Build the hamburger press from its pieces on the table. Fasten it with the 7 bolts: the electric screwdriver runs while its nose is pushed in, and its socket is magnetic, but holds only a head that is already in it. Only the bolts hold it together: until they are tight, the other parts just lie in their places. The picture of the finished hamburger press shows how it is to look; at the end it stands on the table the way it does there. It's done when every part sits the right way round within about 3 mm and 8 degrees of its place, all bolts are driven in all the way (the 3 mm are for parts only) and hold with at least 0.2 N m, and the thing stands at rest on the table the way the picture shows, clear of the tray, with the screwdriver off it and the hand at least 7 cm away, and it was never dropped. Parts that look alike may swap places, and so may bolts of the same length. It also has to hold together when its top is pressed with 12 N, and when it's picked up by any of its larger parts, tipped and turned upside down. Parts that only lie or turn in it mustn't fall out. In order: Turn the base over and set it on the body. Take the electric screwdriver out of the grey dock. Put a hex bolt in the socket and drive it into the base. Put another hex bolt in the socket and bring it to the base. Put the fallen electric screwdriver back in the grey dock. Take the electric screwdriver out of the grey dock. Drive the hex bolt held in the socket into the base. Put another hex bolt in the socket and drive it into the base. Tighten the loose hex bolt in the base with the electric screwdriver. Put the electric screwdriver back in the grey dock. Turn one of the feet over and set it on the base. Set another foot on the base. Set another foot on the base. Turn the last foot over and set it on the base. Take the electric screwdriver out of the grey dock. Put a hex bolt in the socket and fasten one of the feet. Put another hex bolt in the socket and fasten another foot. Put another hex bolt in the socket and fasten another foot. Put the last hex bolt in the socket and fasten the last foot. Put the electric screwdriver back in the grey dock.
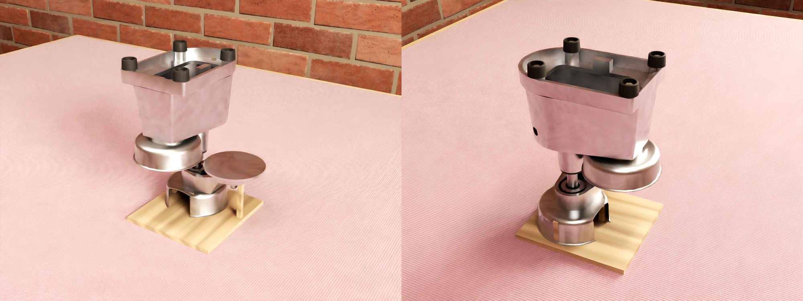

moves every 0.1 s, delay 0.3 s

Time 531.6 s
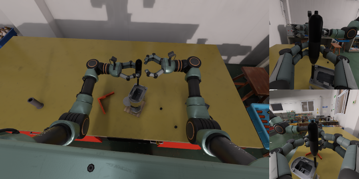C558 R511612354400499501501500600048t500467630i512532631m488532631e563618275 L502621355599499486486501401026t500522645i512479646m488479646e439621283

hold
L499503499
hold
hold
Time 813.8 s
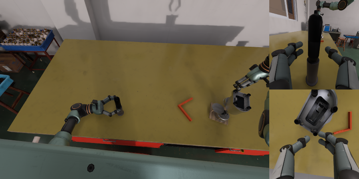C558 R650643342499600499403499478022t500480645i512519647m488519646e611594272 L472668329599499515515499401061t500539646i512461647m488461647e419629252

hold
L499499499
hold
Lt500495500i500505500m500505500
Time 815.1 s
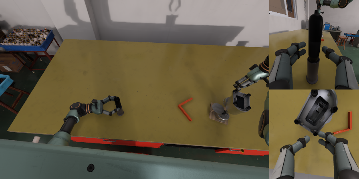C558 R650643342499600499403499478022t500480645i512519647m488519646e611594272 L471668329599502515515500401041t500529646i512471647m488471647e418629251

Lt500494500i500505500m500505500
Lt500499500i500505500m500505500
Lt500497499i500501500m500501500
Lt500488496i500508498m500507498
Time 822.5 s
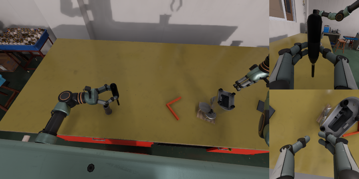C558 R650642342500600499403500478022t500480645i512519647m488519646e612594272 L472637329599501515515499401027t500521645i512477646m488478646e408625243

B501429500
B500425500
B500425500
B500423500
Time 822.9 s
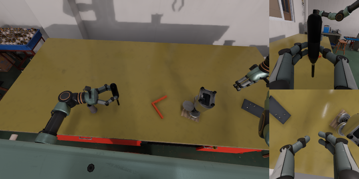C558 R650642342500600499403500478022t500480645i512519647m488519646e612594272 L472637330599501515515499401027t500521645i512477646m488478646e407625243

B500426500
B500426499
B501429499
B500432500
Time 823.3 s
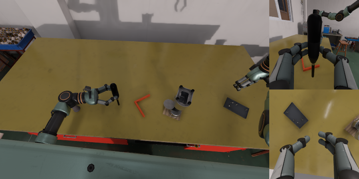C558 R650643342499600499403499478022t500480645i512519647m488519646e611594272 L472637329599502515515499401027t500521645i512477646m488478646e407625243

L498499499 B500435500
B500438500
B500444500
B500451500
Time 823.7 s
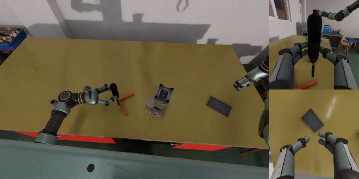C558 R650643342499600499403499477022t500480645i512519647m488519646e611594272 L472637329599502515515499401027t500521645i512477646m488478646e407625243

B500457500
B501464500
B500471500
B500478500
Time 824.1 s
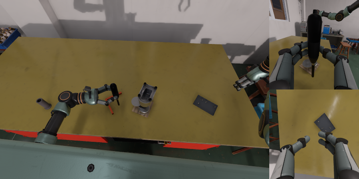C558 R649643342499600499403499478022t500480645i512519647m488519646e610594272 L471636329599502515515499401027t500521645i512477646m488478646e406625243

B500486500
hold
hold
hold
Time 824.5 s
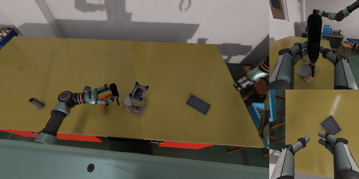C558 R649643342499600499403499477022t500480645i512519647m488519646e610594272 L471636329599502515515499401027t500521645i512477646m488478646e406625243

hold
hold
hold
hold
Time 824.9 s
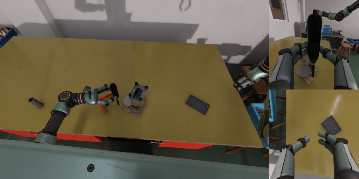C558 R650642342500600499403499477022t500480645i512519647m488519646e612594272 L472637329599501515515499401027t500521645i512477646m488478646e407625243

hold
hold
hold
hold
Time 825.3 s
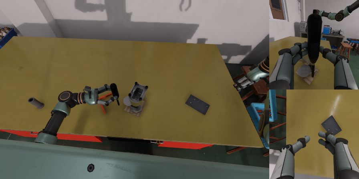C558 R650643342499600499403499478022t500480645i512519647m488519646e611594272 L472637329599502515515499401027t500521645i512477646m488478646e406625243

hold
Rt500496501i500503501m500503501
Rt500483505i500517505m500517505
Rt500465505i500532504m500537504
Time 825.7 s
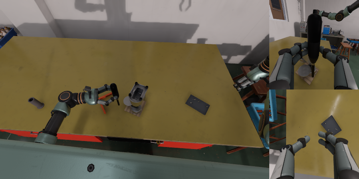C558 R650643342500600499403499478022t500480645i512519647m488519646e612594272 L472637329599502515515499401027t500521645i512477646m488478646e407625243

Rt500453500i500546500m500543501
Rt500461496i500537497m500539496
Ri500527495m500524495
Rt500489496 Lt500477491
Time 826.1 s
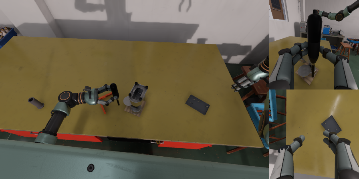C558 R650643342500600499403499478083t500449651i512547652m488550652e612594272 L472637329599502515515499401027t500521645i512477646m488478646e407625243

Ri500506498
Rt500498499 Lm500520492
Lt500476490
hold
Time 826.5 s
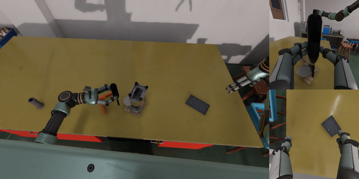C558 R650643342499600499403499478126t500425646i512573647m488573647e611594272 L472637329599502515515499401027t500521645i512477646m488478646e407625243

Lm500519493
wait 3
Rt500502501i500499500m500499500 L501498497
R499499498500501500500t500509503i500494502m500494502 L505496494500501500500
R499500498500502500500t500515505i500489504m500488504 L512495489501503500500
R499501499500503500500t500524506i500482505m500482505 L519493483501505500500
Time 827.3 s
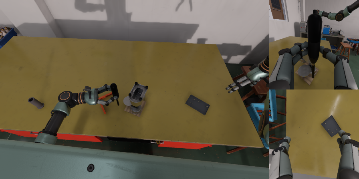C558 R650643342499600499403499478126t500425645i512574647m488573647e611594272 L472636329599502515515499401027t500521646i512478646m488478646e407625242

R499501499500504500500t500518503 L527491476501507500500
R498501499500504500500t500517502i500486502m500486502 L533489471501508500500
R497501499500505500500t500506500i500495500m500495500 L536489469501508500500
R497502499500505500500t500509498i500492499m500492499 L538488468501509501500
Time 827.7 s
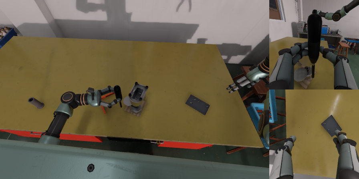C558 R650643342499600499402499482091t500448651i512557652m488556652e611595272 L481634321600502507507500400027t500521646i512478646m488478646e412627240

R498501499500505499500t500503497i500497498m500497498 L535488470502508501500
R498502500500505499500t500510497i500491498m500491498 L531490474501507500500
R496503500501507500500t500506496i500494497m500494497 L524493480501506500500
R494505500501511500500t500513496i500488497m500488497 L516495486501505500500
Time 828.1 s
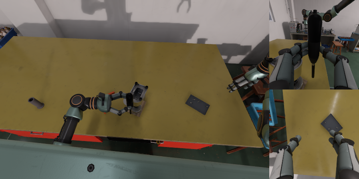C558 R649644342500600499401499488075t500457650i512549651m488548651e611595272 L495630310600503497497502400026t500521646i512478646m488478646e426630233

R492509499500517499500t500509496i500490497m500490497 L508497492
R488513499500525499500t500518494i500482495m500482495 L503498496
R485517500500533499500i500485496 L499498498
R485520501500538499500t500511496
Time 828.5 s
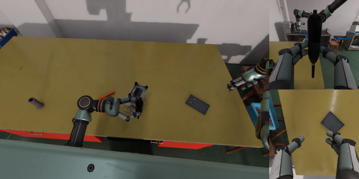C558 R647647342500600499400500504053t500468646i512538648m488537647e609597272 L502628304600503491491503400026t500521646i512478646m488478646e436631231

R484524500500542499500t500504497i500496498m500496497
R482524500501543499500
R481523500501544499500t500500498i500499498m500499498
R481522498501543499500t500500498i500500498m500500498
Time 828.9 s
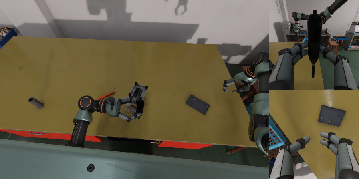C558 R641657342501600499420501560024t500482640i512523643m488523643e606601271 L503628304600503491490503400026t500521646i512478646m488478646e437631230

R481522497501543499500i500500498
R480522497501543499500t500500498
R479521497501544500500i500500499m500500499
R480520496501543500500t500499499i500500499m500500499
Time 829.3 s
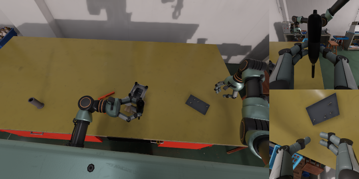C558 R634666342501600499461501592023t500482638i512523641m488522641e601606270 L503628304600503491490503401026t500521646i512478646m488478646e436631230

R480521495502544500500t500499499m500500499
R480521495502543499500i500500499m500500499
R479521494501543500500
R478521494501543500500t500500499i500500499m500500499
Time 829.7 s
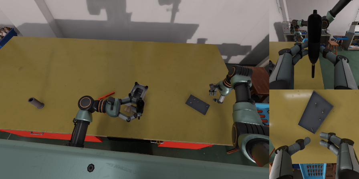C558 R625675341501600500522500598024t500482637i512522640m488522639e597611267 L503628304600503491490503401026t500521646i512478646m488478646e437631230

R478521493501543500500
R478520493501543500500t500500499i500500499
R480519493501541501500t500500499i500500499m500500499
R482517494501537501500i500500499
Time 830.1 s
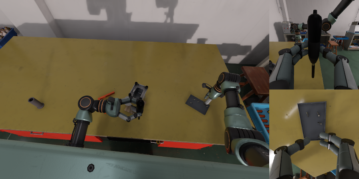C558 R616685339501600500574499567024t500482635i512522639m488522638e592616264 L503628304600503491490503401026t500521646i512478646m488478646e437631230

R486513495500528500500t500500499i500500498m500500498
R490509496500520500500t500501496i500495488m500495488
R494504497500512500500t500517485i500480485m500480486
Rt500507496i500490495m500490496
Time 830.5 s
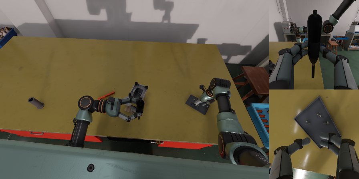C558 R609692337500600500598500521023t500482634i512522638m488522637e587619262 L503628304600503491490503401026t500521646i512478646m488478646e437631231

R499499499
Ri500501504
hold
Rt500499501
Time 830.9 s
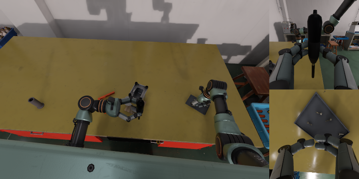C558 R607694337500600500599500511002t500491627i512509629m488509629e587620262 L503628304600503491490503401026t500521646i512478646m488478646e437631231

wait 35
R499499500
R498501502501499500500
R497504506501498500500t500499500i500501500m500501500
R495508510500497500500
R494511513500497500500t500498500i500502500m500502500
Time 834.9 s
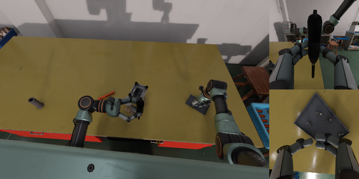C558 R607694337500600501599500511004t500489630i512510630m488510631e586620262 L503628304600503491490503401026t500521646i512478646m488478646e437631231

R495513512501497500500m500501500
R497512508
R498508503
R499505500500500499500
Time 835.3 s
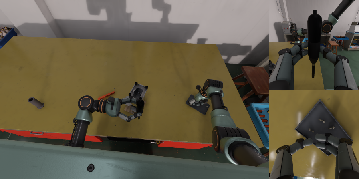C558 R605699342500600501599500515008t500487630i512511631m488512631e584617269 L503628304600503491491503400026t500521646i512478646m488478646e437631230

hold
hold
hold
hold
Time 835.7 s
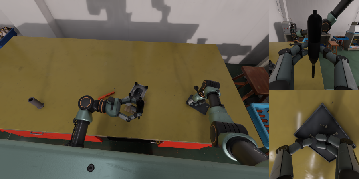C558 R605702343500600501599500516008t500487630i512512631m488512631e583616271 L503628304600503491490503401026t500521646i512478646m488478646e437631230

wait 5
Rt500505500i500495500m500495500
hold
R499499499t500505500i500495500m500495500
Rt500504500i500495500m500495500
Rt500500499i500499500m500499500
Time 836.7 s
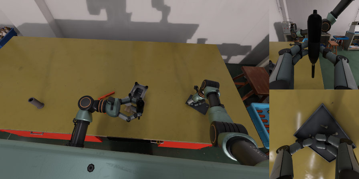C558 R605702343500600501599499516002t500490630i512509631m488509631e583616271 L503628304600503491490503401026t500521646i512478646m488478646e437631230

Rt500502499i500498499m500498499
Rt500503498i500497498m500497498
hold
Rt500503498
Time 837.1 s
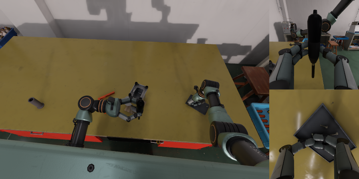C558 R605702343500600501599499516000t500492629i512506631m488506631e583616271 L503628304600503491490503401026t500521646i512478646m488478646e437631230

Rt500501499
hold
hold
hold
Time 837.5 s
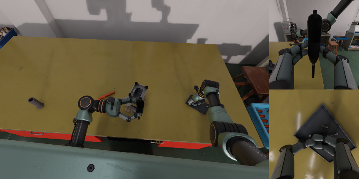C558 R605702343500600501599499516000t500494628i512504630m488504630e583616271 L503628304600503491490503401026t500521646i512478646m488478646e437631230

hold
R500497499
R500494499
R499491499
R499488499
R499488499
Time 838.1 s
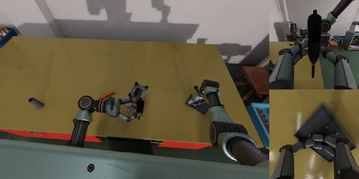C558 R605701343500600501599499516000t500494628i512504630m488504630e583616271 L503628304600503491490503401026t500521646i512478646m488478646e437631230

R500490499
R500493499
hold
hold
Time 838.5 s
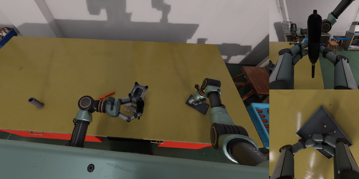C558 R605697343500600501599499516000t500494628i512504630m488504630e583617269 L503628304600503491490503401026t500521646i512478646m488478646e437631230

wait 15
R499500499
R500502499
R499505499
R499507499
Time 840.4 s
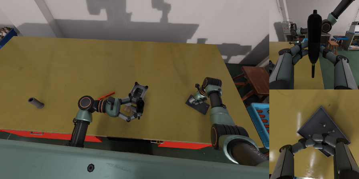C558 R605696343500600501599499516000t500494628i512504630m488504630e583617269 L503628304600503491490503401026t500521646i512478646m488478646e437631230

R499508499
R499507499
R499505499
hold
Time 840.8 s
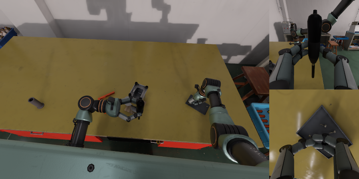C558 R605699343500600501599499516000t500494628i512504630m488504630e583617270 L503628304600503491490503400026t500521646i512478646m488478646e437631230

R500500500
hold
hold
hold
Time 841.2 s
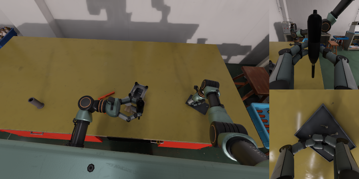C558 R605701343500600501599499516000t500494628i512504630m488504630e583616271 L503628304600503491490503400026t500521646i512478646m488478646e437631230

hold
Ri500499500m500500499
Rt500497500i500503500m500503500
Rt500494501i500507501m500507501
Rt500493501i500508501m500508501
Rt500495501m500506501
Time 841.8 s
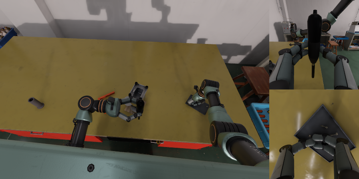C558 R605702343500600501599499516000t500494628i512504630m488505629e583616271 L503628304600503491490503401026t500521646i512478646m488478646e437631230

hold
hold
hold
hold
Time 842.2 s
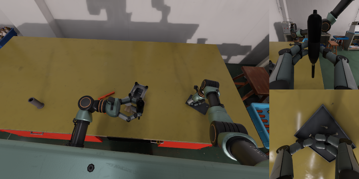C558 R605702343500600501599499516008t500487629i512512631m488512630e583616271 L503628304600503491490503401026t500521646i512478646m488478646e437631230

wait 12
R499497499
R500495498i500499500m500499500
R500491497
R500488496t500501500
R500485496t500503499i500498499m500498499
R501484495t500505498i500497498m500497498
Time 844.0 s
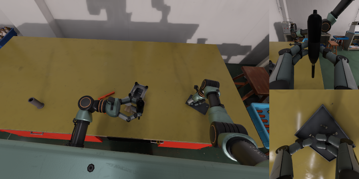C558 R605700343500600501599499516008t500487629i512512631m488512630e583617270 L503628304600503491490503401026t500521646i512478646m488478646e437631230

R501486495t500505497i500496498m500497498
R500490495500499501500t500504498
R499494497t500498502i500501502m500501502
Ri500502502
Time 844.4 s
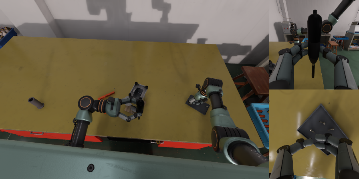C558 R605694342501600501599499516001t500491628i512509629m488509629e584618266 L503628304600503491490503401026t500521646i512478646m488478646e437631231

hold
hold
hold
hold
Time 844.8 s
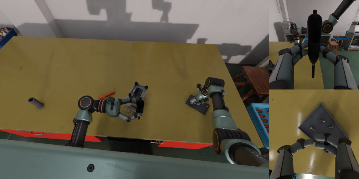C558 R605693341500600501599500517004t500489629i512510631m488510631e585619265 L503628304600503491490503401026t500521646i512478646m488478646e437631230

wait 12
Lm500518494
Rt500499500
R499500499
R499503501
R499508503500498500500t500499500i500502500m500502500
R499512505500497499500i500501500m500501500
R499514504t500499500i500502500m500502500
R499513503500498500500t500499500
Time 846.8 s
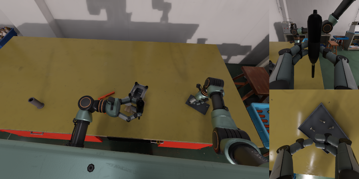C558 R605695342500600501598500518005t500488629i512510631m488510631e584618267 L503628304600503491490503401026t500521646i512478646m488478646e437631231

R500509501
R499505500
R499502499
R499500499
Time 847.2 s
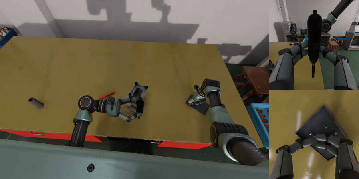C558 R605701343500600501598500521008t500487629i512512631m488512631e583616271 L503628304600503491490503400026t500521646i512478646m488478646e437631230

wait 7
Rt500504500i500496500m500496500
Rt500505500i500495500m500495500
Rt500505500i500495500m500495500
Rt500504500i500495500m500494500
